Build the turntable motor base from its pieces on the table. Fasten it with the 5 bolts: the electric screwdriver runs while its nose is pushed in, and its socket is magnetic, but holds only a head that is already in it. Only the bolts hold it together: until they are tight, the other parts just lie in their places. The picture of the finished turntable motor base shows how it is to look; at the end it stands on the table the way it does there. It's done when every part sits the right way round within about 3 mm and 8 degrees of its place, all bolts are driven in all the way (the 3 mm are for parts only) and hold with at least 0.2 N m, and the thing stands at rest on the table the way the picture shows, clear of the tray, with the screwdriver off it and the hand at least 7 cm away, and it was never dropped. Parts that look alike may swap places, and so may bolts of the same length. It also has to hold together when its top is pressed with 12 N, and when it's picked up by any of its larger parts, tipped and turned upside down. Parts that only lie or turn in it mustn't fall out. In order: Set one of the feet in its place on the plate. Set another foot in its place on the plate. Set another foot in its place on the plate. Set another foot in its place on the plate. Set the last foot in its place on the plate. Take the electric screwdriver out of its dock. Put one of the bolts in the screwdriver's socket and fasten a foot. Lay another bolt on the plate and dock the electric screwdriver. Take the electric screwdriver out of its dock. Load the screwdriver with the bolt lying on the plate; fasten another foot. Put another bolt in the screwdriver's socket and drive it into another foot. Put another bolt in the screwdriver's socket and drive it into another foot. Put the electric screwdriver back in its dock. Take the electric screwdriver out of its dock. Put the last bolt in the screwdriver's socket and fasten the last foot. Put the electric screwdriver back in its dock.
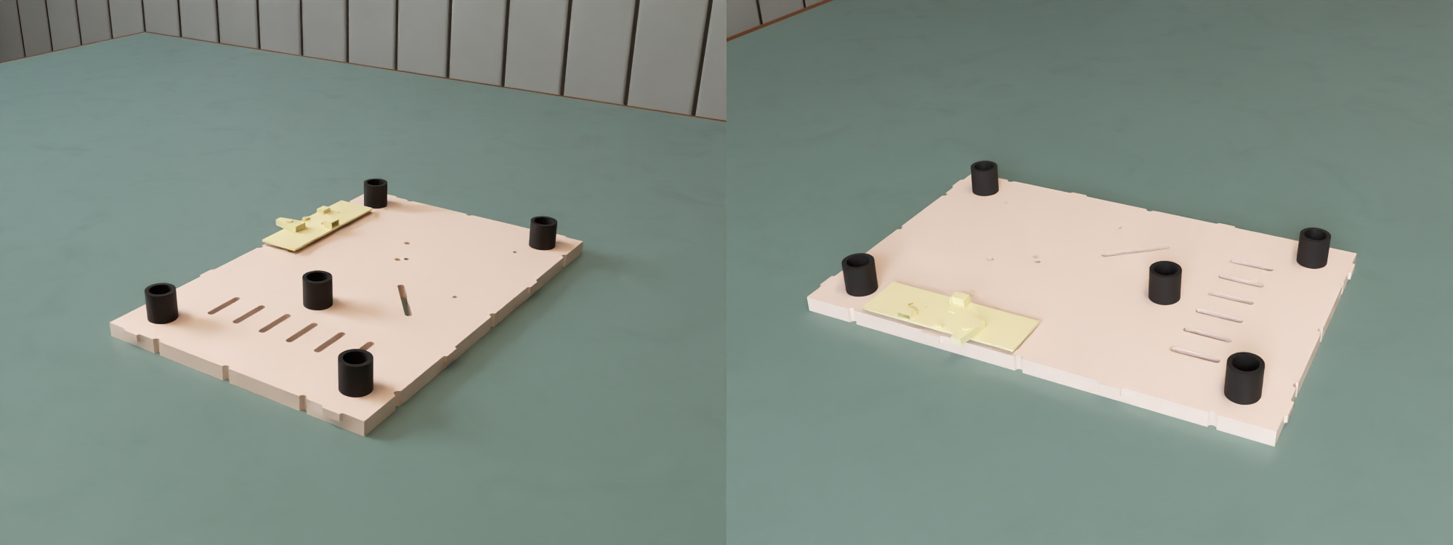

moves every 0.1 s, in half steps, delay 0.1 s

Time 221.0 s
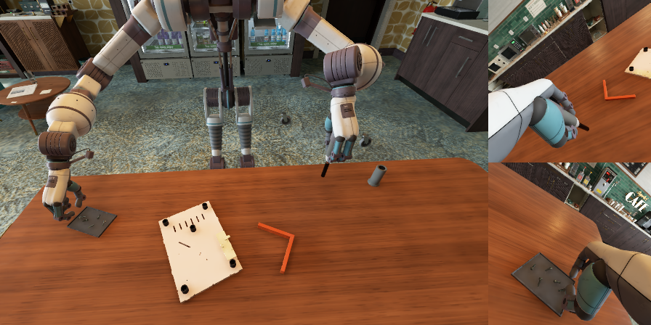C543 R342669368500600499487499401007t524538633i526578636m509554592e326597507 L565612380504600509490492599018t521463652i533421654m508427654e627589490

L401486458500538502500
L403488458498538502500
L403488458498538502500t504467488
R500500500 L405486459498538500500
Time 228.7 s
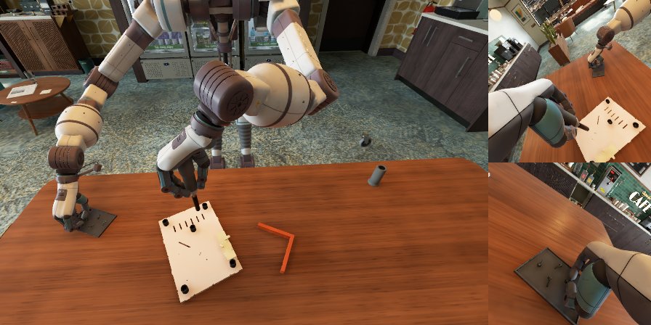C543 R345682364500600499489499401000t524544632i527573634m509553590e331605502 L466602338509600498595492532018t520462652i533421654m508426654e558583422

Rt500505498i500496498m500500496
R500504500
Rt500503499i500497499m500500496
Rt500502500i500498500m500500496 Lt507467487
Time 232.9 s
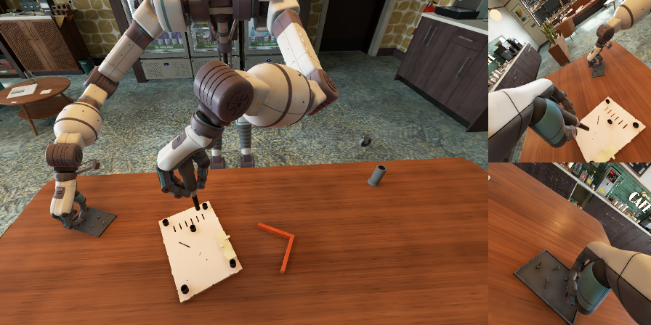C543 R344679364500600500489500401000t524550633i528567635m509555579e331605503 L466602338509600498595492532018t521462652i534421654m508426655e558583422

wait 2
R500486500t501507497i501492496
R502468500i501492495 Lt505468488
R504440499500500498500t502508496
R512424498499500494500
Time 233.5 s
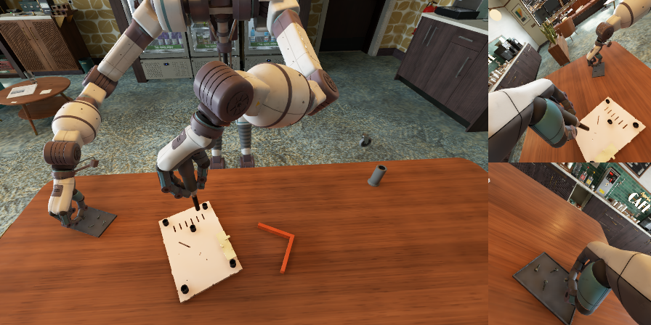C543 R345675364500600499489499401000t524550633i528567635m509555579e330604503 L466602338509600498595492532018t521462652i534421654m508426655e558583422

R533428493497502482500
R559452489498502470500
R575474489497502464500
R579482486496502460500
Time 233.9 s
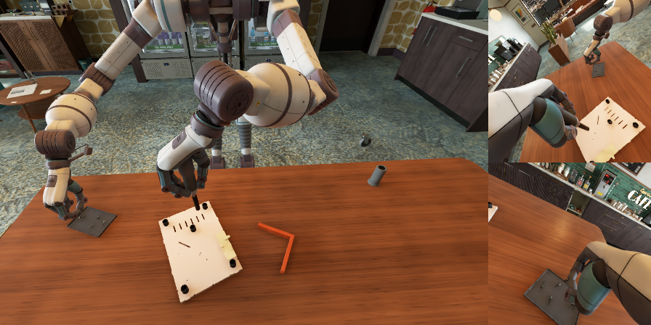C543 R353663363514599498487499401000t524550633i528567635m509555579e328601503 L466602338509600498595492532018t521462652i534421654m508426655e558583422

R581488486496502460500
R579490488496502460500
R579490488494502460500
R579490488494504460500
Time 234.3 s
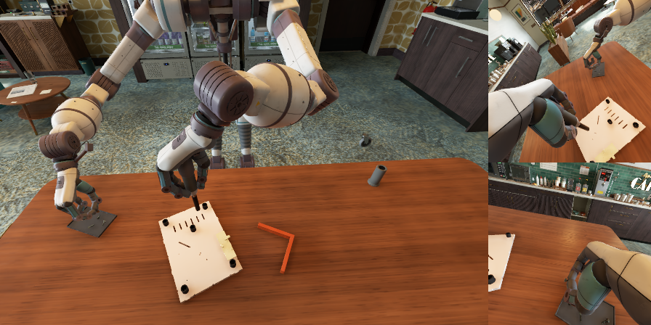C543 R373659359543590494486500401000t524550633i528567635m509555579e335609502 L466602338509600498595492532018t521462652i534421654m508426655e558583422

R579490486496504460500
R579492486496502460500
R579490486494502460500
R581492488494504460500
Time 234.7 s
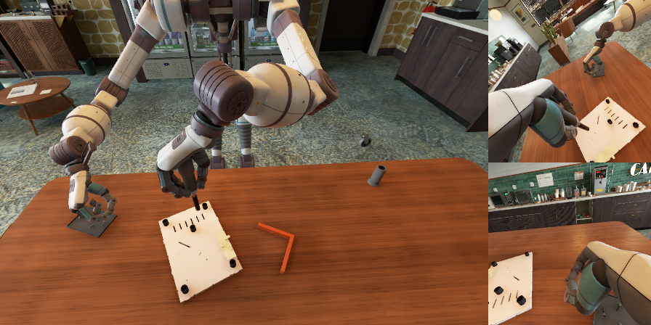C543 R390657356565575490484501401000t524550633i528567635m509555579e343617501 L466602338509600498595492532018t521462652i534421654m508426655e558583422

R581490488494504460500
R581492488496502460500
R581492486496502460500
R583494486496504460500
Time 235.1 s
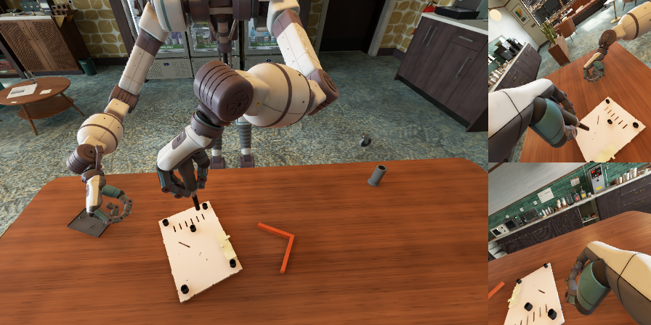C543 R405654354581557487482502402000t524550633i528567635m509555579e351624501 L466602338509600498595492532018t521462652i534421654m508426655e558583422

R585496488494504460500
R583496488494504460500 Lt506468488m501507497
R585494488494502460500
R585494488496502460500
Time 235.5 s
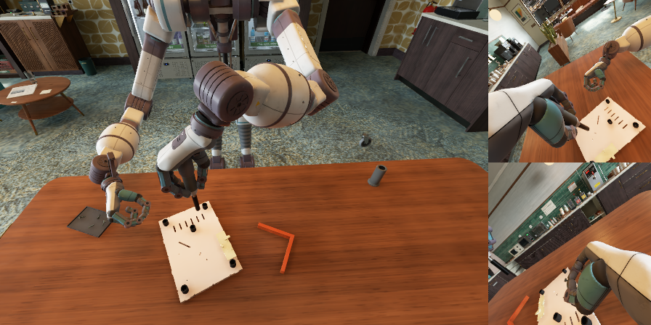C543 R422652350593532483481503402000t524550633i528567635m509555579e367634500 L466602338509600498595492532018t521462652i534421654m509426655e558583422

R587494487496504460500
R587494487496504460500 Lm499506498
R587494485494504460500
R587494485494504460500i502492495e605524487
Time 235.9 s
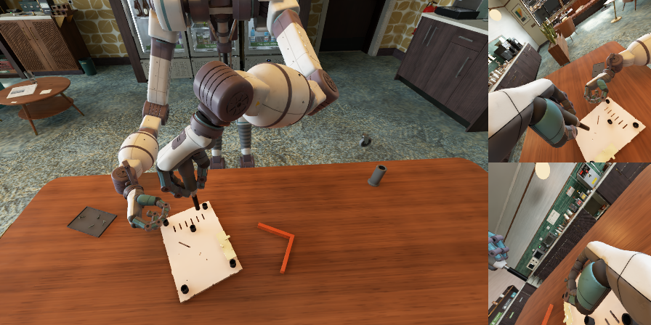C543 R441649347598502480480506402000t524550633i528567635m509555579e392644497 L466602338509600498595492532018t522462652i534421654m509426655e558583422

R589488487495502464500e571512486 Lm500507497
R587480487497502468500e548506483
R573470487499502478500
R559464489
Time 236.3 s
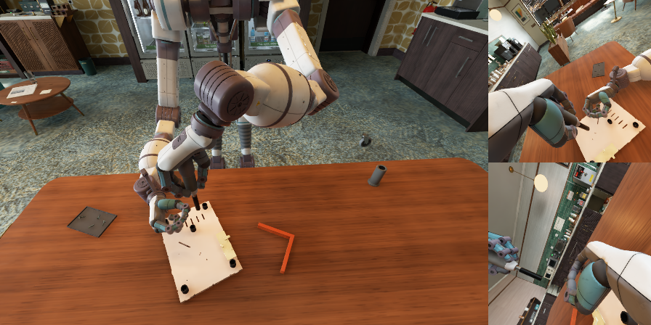C543 R458645344596480479480507402000t525550633i528567635m509555579e405646494 L466602338509600498595492532018t522462652i534421654m509426654e558583422

R539462492e499498492
R526474496e483494492
R510488501
hold
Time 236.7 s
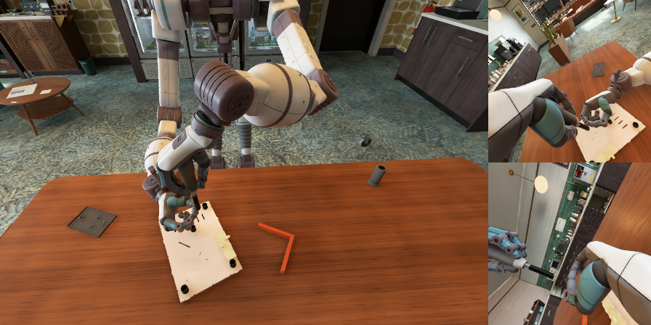C543 R464639343596479479480507402000t525550633i528567635m509555579e404646492 L467602338509600498595492532018t522463652i534421654m509426654e558583422

R502500500
hold
hold
hold
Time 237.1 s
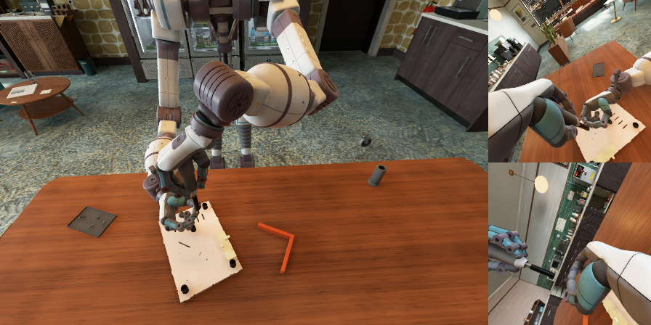C543 R465639342596479479480507402000t525550633i528567635m509555579e404645492 L467602338509600498595492532018t522462652i534421654m509426654e558583422

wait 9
L498500502
L495506509498500500500
Rt501507497 L490514516496500499500
L489516520494502499500
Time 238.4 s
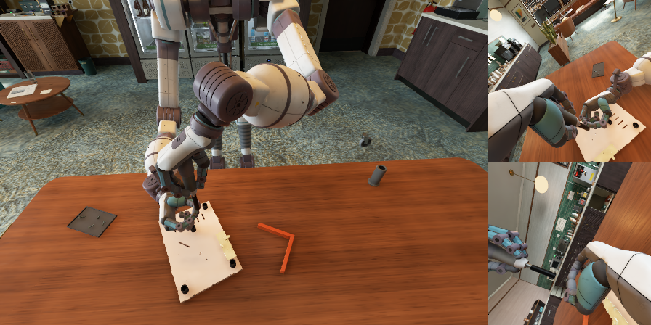C543 R465639342596479479480507402000t525550633i528567635m509555579e404645492 L466603340509600497594492532018t522463652i534421654m509426654e559585423

L488514518494502501500
L494512511496500501500
L499510504
L500504500
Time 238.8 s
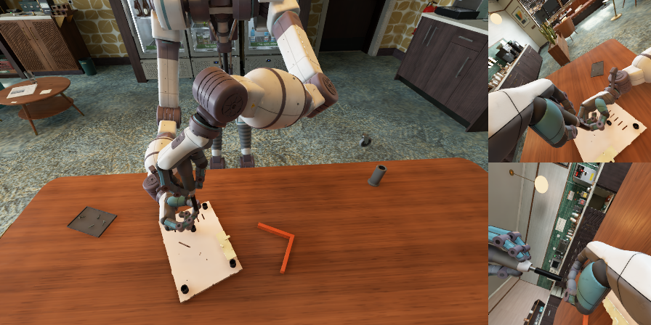C543 R465639343596479479480507402000t525551633i528567635m509555579e404645492 L464606342509599494595493532018t522462652i534421654m509426654e559587425

R500498500 Lt504468488
hold
hold
Lt505468488
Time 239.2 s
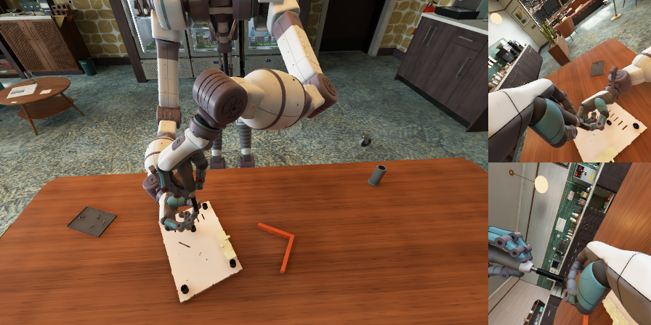C543 R465639342596479479480507402000t525551633i528567635m509555579e404645492 L464607342509599494595493532018t521462652i534421654m509426655e559588425

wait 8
L500500498
L498500498
L498502498t506468488
hold
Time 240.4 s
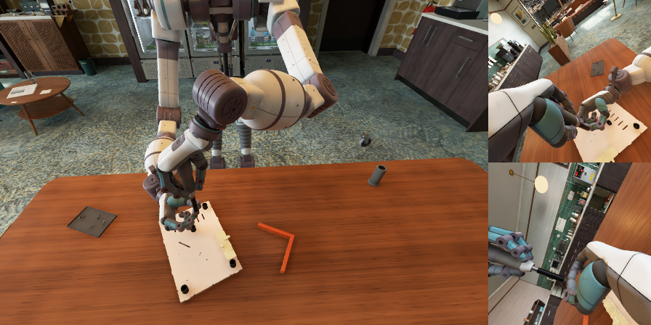C543 R465639342596479479480507402000t525551633i528567635m509555579e404645492 L464607342509599494595493532018t521462652i534421654m509426655e559588425

L500502500
L500502500
L500502500
L500498500
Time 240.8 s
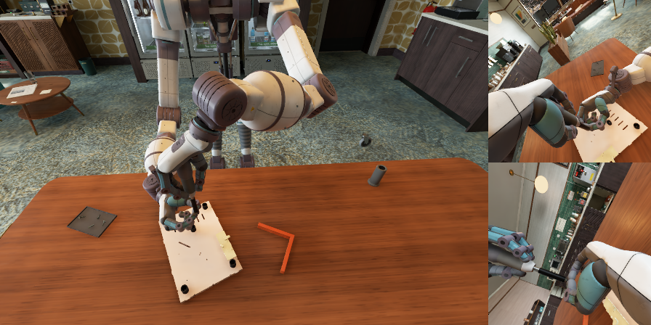C543 R465639342596479479480507402000t525551633i528567635m509555579e404645492 L464608342509599494595493532018t522462652i534421654m509426654e559588425

hold
hold
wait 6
L500496502
L500498502500492500500
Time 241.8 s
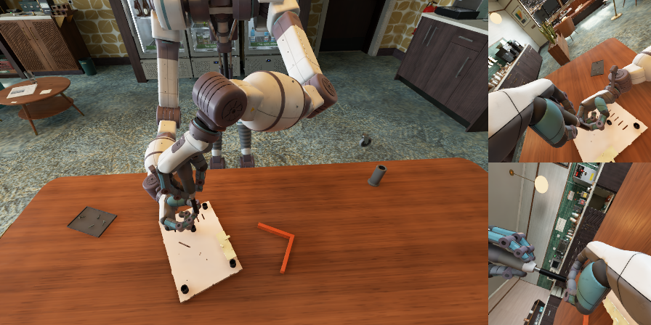C543 R465639342596479479480507402000t525551633i528567635m509555579e404645492 L464608342509599494595493532018t522462652i534421654m509426654e559588425

L500498500500478500500
Rt502507497 L500498500500468500500
L500498502500462500500
L500498502498460500500
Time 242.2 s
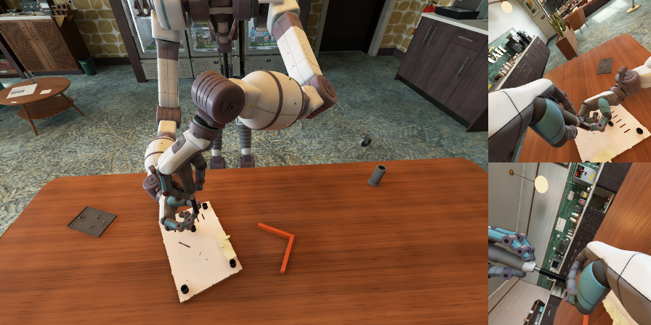C543 R465639342596479479480507402000t525551633i528567635m509555579e404645492 L464608342510599497587493549018t522462652i534421654m509426654e560590426

L500498502498460500500
L500498500500462500500
L500498500500462500500
Rt501507496 L500498500500460500500
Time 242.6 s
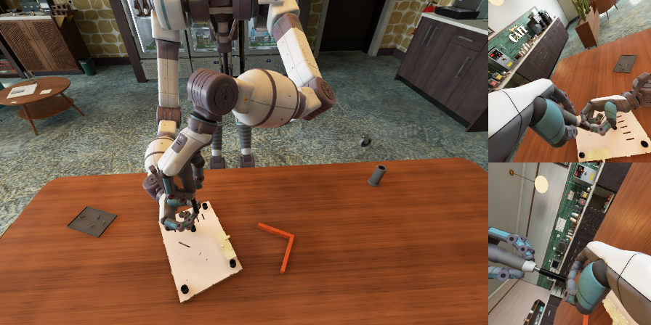C543 R465639342596479479480507402000t526551633i528567635m509555579e404645492 L464608342510599499572493569018t522463652i534421654m509426654e559592427

L500498502498460498500
L498498502498460498500
L498498502500462500500
L500498502500462500500
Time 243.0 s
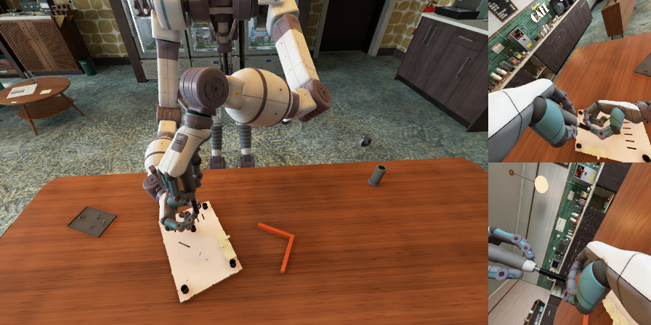C543 R465639342596479479480507402000t526551633i528567635m509555579e404645492 L464608342511599502550493586018t522463652i534421654m509426654e557594428

L500498500500464498500
L500498500500470498500
R500498500 L500498500500476498500
L500498500500482500500
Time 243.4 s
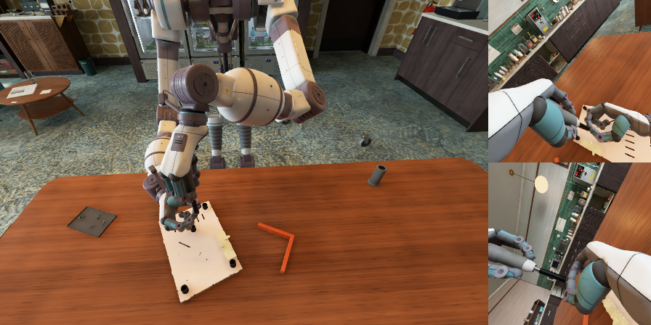C543 R465639342596479479480507402000t526551633i528567635m509555579e404645492 L464608342510599505529493596018t522462652i534421654m509426654e553595428

L500496500500490500500
L500496500500496500500
L500496502498498498500
hold
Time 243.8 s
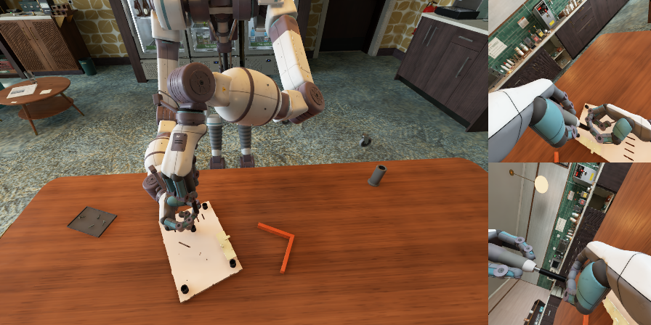C543 R465639342596479479480507402000t526551633i528567635m509555579e404645492 L464608342509599505522493597018t522462652i534421654m509426654e551596428

L500496500
hold
hold
hold
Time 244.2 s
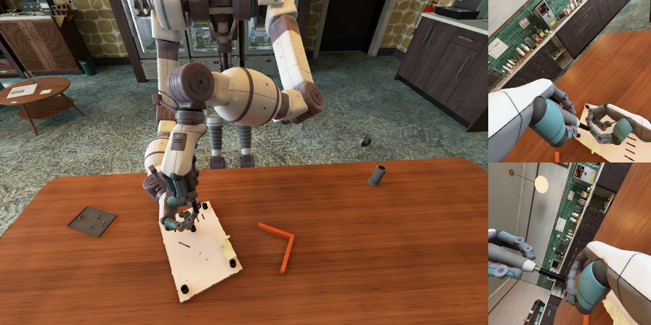C543 R465639342596479479480507402000t526551633i528567635m509555579e404645492 L464608342510599505522493597018t522463652i534421654m509426654e551596428

L500496500
L500494500
hold
hold
hold
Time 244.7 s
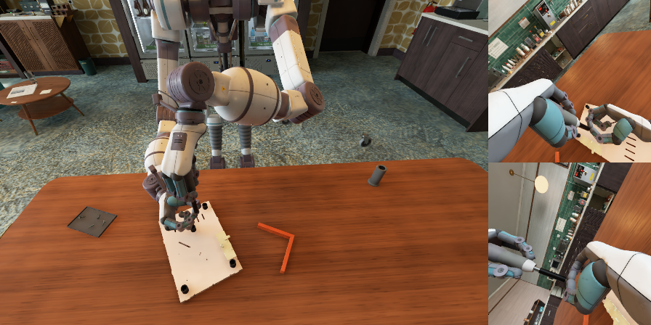C543 R465639342596479479480507402000t526551633i528567635m509555579e404645492 L464608342510599505522493597018t522463652i534421654m509426654e551595428

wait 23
Rt500507497
hold
hold
Rt500507496i501491495
hold
hold
